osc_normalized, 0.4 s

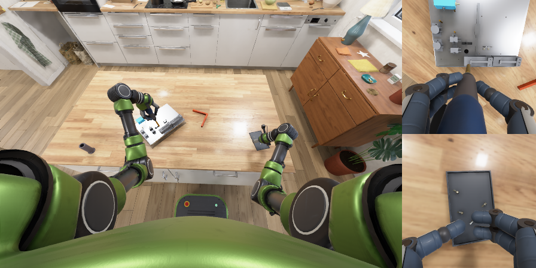R 541 -391 55, 38 -11 -92, 23 -95 21, 8, tips 0 -13 130, 12 12 131, -12 12 131. L 585 310 238, 3 -5 -100, 67 -74 6, 19, tips 0 17 144, 12 -18 146, -12 -20 146. Base. Camera 101 3 876, 50 2 -87, 4 -100 0

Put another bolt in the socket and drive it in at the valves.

[-0.003, -0.050, -0.149, 0.003, 0.106, -0.106, 0.87, 0.000, 0.000, 0.000, 0.000, 0.000, 0.000, 0.000, 0.000, 0.000, 0.041, 0.272, -0.118, 0.077, 0.043, 0.172, 0.94, 0.000, 0.000, 0.000, 0.000, 0.000, 0.000, 0.000, 0.000, 0.000, 0.000, 0.000, 0.000]
